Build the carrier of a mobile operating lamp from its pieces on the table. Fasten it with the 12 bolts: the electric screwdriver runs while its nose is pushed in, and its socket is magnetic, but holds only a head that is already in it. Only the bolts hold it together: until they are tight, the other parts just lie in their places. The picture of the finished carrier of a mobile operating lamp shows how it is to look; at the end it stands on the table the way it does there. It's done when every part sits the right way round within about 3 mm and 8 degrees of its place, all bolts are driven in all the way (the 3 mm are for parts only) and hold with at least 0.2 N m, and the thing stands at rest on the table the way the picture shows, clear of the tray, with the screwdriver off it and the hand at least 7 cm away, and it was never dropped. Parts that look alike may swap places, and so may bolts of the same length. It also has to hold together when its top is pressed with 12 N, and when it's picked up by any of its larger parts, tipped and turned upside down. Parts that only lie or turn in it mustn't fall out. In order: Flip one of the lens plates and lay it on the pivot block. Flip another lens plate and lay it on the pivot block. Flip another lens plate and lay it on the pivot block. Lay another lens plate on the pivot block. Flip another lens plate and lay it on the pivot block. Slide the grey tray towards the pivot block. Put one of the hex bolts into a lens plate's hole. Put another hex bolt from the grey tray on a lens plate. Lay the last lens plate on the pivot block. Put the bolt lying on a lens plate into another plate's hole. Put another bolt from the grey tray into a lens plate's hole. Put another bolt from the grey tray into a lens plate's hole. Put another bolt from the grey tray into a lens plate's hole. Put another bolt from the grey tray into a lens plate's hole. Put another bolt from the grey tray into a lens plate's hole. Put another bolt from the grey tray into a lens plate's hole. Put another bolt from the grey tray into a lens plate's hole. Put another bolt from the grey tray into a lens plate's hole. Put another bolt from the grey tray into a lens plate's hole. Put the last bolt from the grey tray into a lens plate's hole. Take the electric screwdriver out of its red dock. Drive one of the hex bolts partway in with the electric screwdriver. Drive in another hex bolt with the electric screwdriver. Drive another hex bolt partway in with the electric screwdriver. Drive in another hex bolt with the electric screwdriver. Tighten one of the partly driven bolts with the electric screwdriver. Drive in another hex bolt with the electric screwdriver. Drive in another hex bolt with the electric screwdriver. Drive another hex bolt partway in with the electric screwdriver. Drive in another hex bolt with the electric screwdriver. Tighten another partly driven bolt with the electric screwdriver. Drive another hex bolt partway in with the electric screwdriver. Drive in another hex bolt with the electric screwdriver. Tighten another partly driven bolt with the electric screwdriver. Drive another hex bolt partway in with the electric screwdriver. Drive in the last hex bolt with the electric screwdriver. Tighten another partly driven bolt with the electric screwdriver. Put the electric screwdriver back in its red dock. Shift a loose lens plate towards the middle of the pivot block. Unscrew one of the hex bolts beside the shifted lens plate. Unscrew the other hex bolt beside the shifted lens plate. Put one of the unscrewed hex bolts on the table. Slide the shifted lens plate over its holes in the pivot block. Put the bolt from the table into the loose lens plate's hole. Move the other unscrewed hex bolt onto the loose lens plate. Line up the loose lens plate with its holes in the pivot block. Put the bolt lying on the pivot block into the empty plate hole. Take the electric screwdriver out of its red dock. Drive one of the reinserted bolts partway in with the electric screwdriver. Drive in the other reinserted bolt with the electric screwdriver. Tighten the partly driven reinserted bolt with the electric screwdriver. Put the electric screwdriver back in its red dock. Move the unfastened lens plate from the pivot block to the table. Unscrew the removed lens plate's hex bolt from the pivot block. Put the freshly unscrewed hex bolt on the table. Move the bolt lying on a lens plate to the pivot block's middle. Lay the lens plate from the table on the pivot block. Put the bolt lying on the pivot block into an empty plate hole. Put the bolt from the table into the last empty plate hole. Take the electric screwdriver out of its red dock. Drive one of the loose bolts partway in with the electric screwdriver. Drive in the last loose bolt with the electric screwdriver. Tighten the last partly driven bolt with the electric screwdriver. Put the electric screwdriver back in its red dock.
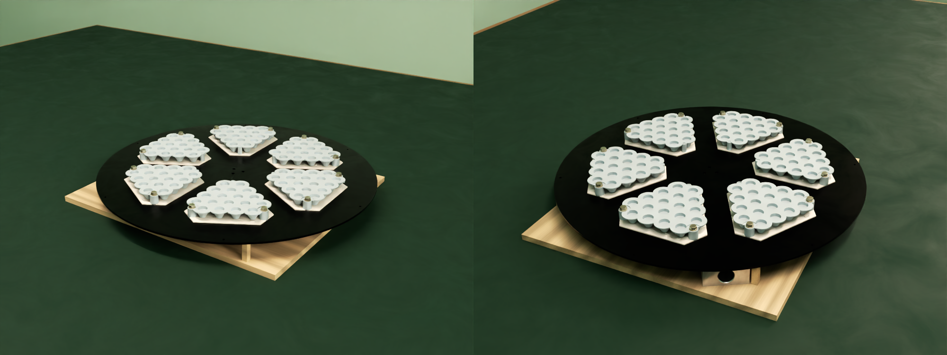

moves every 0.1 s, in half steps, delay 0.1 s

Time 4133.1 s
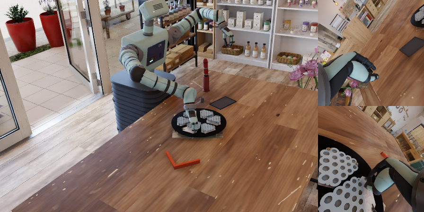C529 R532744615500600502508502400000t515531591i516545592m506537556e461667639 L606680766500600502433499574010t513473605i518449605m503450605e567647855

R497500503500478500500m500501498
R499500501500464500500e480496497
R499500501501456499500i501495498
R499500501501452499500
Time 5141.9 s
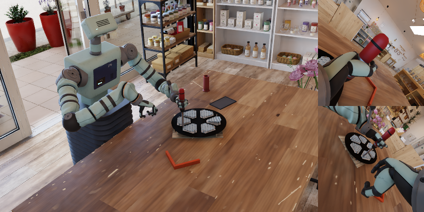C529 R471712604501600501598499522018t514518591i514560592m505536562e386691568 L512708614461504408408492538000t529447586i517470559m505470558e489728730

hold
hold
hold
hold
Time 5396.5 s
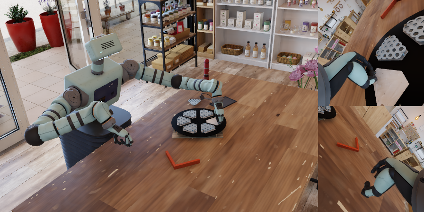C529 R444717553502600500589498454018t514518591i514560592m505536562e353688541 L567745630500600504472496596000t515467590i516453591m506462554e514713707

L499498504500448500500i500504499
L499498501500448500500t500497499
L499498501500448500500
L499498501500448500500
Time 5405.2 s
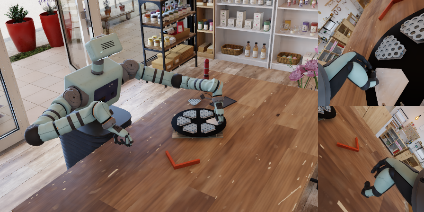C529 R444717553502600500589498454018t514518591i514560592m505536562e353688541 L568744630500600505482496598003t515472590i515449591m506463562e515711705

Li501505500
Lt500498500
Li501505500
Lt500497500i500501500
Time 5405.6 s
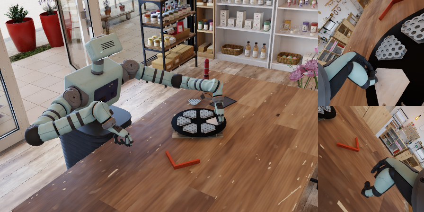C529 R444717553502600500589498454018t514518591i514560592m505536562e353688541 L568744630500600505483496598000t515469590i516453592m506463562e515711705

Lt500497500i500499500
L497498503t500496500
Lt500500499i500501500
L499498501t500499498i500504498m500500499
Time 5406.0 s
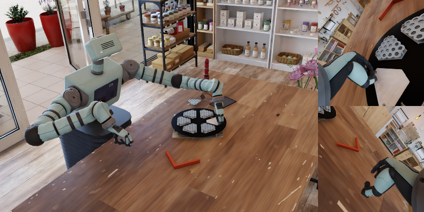C529 R444717553502600500589498454018t514518591i514560592m505536562e353688541 L568744630500600505482496598000t515467591i516452592m506463562e515711705

Lt500498498i500505498m500500497
L499498501500494500500i501505498
L499498501500484500500m500500497
L497498503500470500500i501504498m500500497
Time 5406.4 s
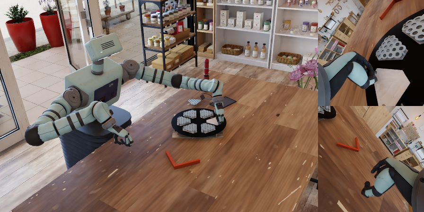C529 R444717553502600500589498454018t514518591i514560592m505536562e353688541 L568744630500600505477495597000t514468590i516454592m506463559e515711706

L497498503500458500500
L497498503500452500500m500500497
L497498503500448500500
L499498501500448500500m500500498
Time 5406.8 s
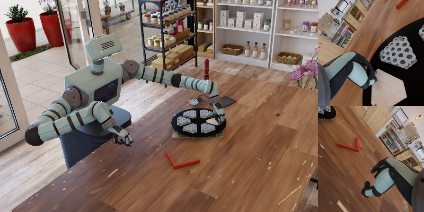C529 R444717553502600500589498454018t514518591i514560592m505536562e353688541 L568744630498600505444495583000t514468590i516454592m506463556e515712710

L497498500500448500500t501497498m500499498
L496498501500448500500
L497498503499448499500
L499498501499448499500
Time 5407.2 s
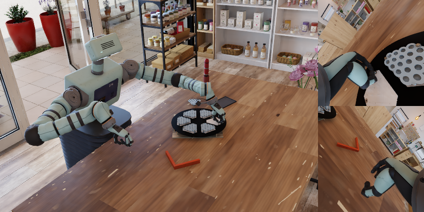C529 R444717553502600500589498454018t514518591i514560592m505536562e353688541 L568744631497600503416496554000t514468590i516454591m506462554e515712709

L497498500500448500500
L496498499500448500500
L497498500500448500500
L497498500501448501500
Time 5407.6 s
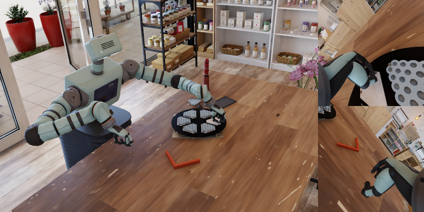C529 R444717553502600500589498454018t514518591i514560592m505536562e353688541 L568744632496600501401496517000t514468590i516454591m506462554e514712703

L497498500501448501500t501496499
L497498500500448500500
L499498501500448500500
L499498501500448500500
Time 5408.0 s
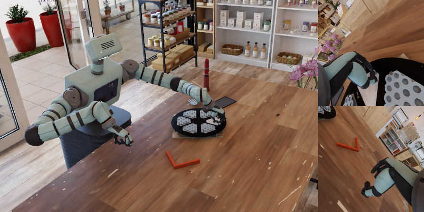C529 R444717553502600500589498454018t514518591i514560592m505536562e353688541 L567744632496600499403496477000t514468590i516454591m506462554e513712694

L499498501501448501500
L499498501501448501500
L497498503501448499500
L497498503501454499500
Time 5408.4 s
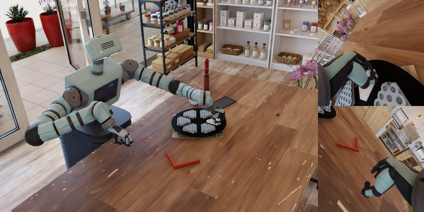C529 R444717553502600500589498454018t514518591i514560592m505536562e353688541 L567744632496600498420496440000t514469591i516455591m506462554e510711682

L494498503500466500500i500503499
L494498503500478500500
Lt501496498
hold
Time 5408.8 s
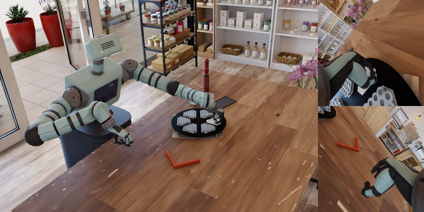C529 R444717553502600500589498454018t514518591i514560592m505536562e353688541 L566744632497600498432496427000t515468591i516454592m506462554e508709676

hold
hold
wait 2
Lt501497498i501503498
Lt500499499i500501499
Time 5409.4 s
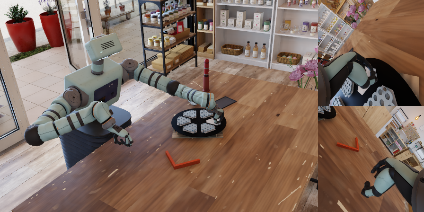C529 R444717553502600500589498454018t514518591i514560592m505536562e353688541 L566744632497600498432496427000t515468591i516454592m506462554e508709676

Lt500501500i500499500
hold
Lt500503500i500498500
Lt500503500i500497500
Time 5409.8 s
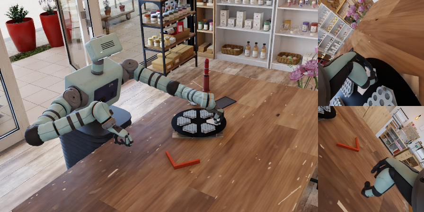C529 R444717553502600500589498454018t514518591i514560592m505536562e353688541 L566744632497600498432496427000t515469590i516453591m506462554e508709676

Lt500506500i499493500m500500501
Li499493500m500501504
Li499495500m500500505
Li500498500m500500505
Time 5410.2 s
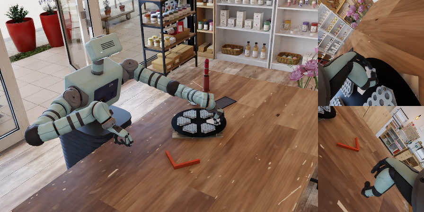C529 R444717553502600500589498454018t514518591i514560592m505536562e353688541 L566745632497600498432496427007t515474590i515447591m506463556e508709676

Lm500500505
hold
hold
hold
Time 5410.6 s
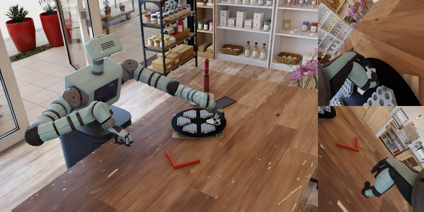C529 R444717553502600500589498454018t514518591i514560592m505536562e353688541 L566744632497600498432496427008t515475590i515446591m506463562e508709676

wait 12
L497496503500502500500
L497496503500514500500
L496496504500530500500
L497496506499548501500e518510553
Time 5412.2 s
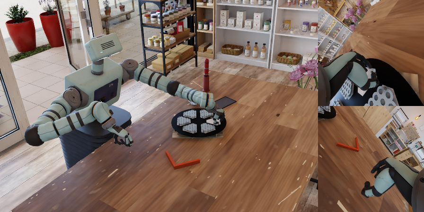C529 R444717553502600500589498454018t514518591i514560592m505536562e353688541 L566744632497600499424497436008t515475590i515446591m506463562e509711680

L500496506499562501500
L499496504500570500500
L499496504500572500500
L499498504499572501500
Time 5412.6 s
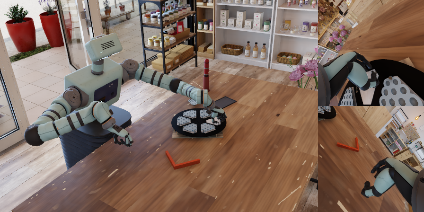C529 R444717553502600500589498454018t514518591i514560592m505536562e353688541 L567744632496600501402497481008t515475590i515446591m506463562e513712695

L500496503499572501500
L499496501499572501500
L499496501499572501500
L500496503499572501500
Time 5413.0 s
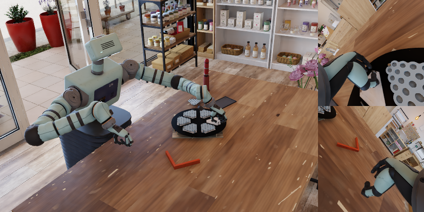C529 R444717553502600500589498454018t514518591i514560592m505536562e353688541 L567744631497600504407495536008t515475590i515446591m506463562e514712706

L500496503497572500500
L500496503497570500500
L500496503499570501500
L500496500499572501500
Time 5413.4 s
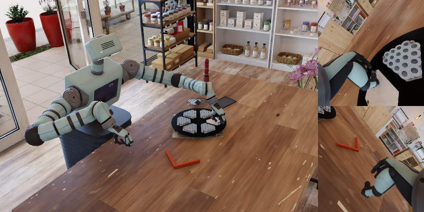C529 R444717553502600500589498454018t514518591i514560592m505536562e353688541 L568744631498600505439495579008t515475590i515446591m506463562e514712710

L500496500499570501500
L500496500499558501500
L499496501499542499500
L497496503499524499500
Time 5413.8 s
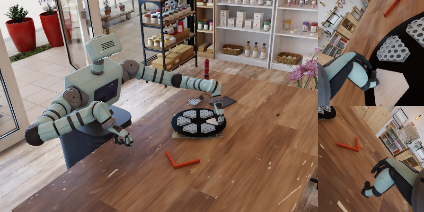C529 R444717553502600500589498454018t514518591i514560592m505536562e353688541 L568744630500600504479496598008t515475590i515446591m506463562e515711706

hold
L499496501
hold
hold
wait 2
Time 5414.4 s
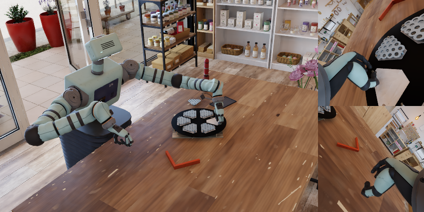C529 R444717553502600500589498454018t514518591i514560592m505536562e353688541 L567744630500600504483496598008t515475590i515446591m506463562e515711705

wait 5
Lt500499500i500501500
Lt500495500i500505500
hold
Li501505500
Li501505500
Lt500499500i501505500
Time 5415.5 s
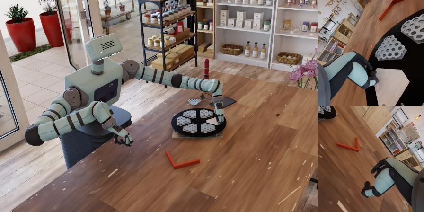C529 R444717553502600500589498454018t514518591i514560592m505536562e353688541 L567744630500600504483496598000t515470590i516452592m506463562e515711705

Lt499498500i500505500
Lt500497500i499500500
Lt500496500
Lt500496500i500499499
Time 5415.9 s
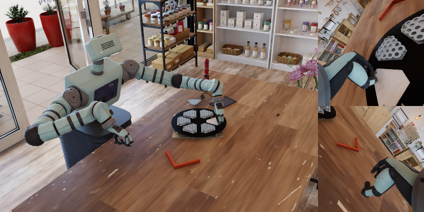C529 R444717553502600500589498454018t514518591i514560592m505536562e353688541 L567744630500600504483496598000t515468591i515453592m506463562e515711705

Lt500500499i501503498
Lt500499498i501507497m500501498
L499498501i501506498m500500497
Lt501498498
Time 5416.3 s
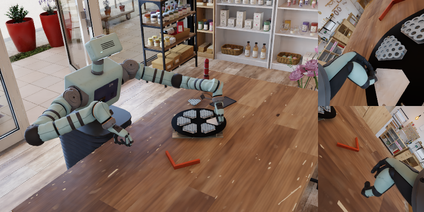C529 R444717553502600500589498454018t514518591i514560592m505536562e353688541 L568744629500600504483496598000t514468590i516454592m506463560e515711705

Lm500500497
hold
Lm500500497
hold
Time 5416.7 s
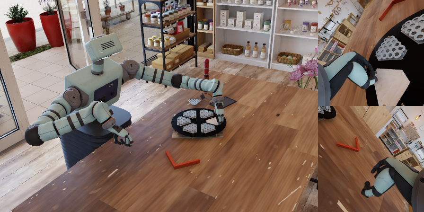C529 R444717553502600500589498454018t514518591i514560592m505536562e353688541 L568744629500600504483496598000t515469590i516454592m506463557e515711705

Lm500500497
Lt500497499
Lm500500498
L497498503
hold
L497498503500490500500
L499498504500478500500
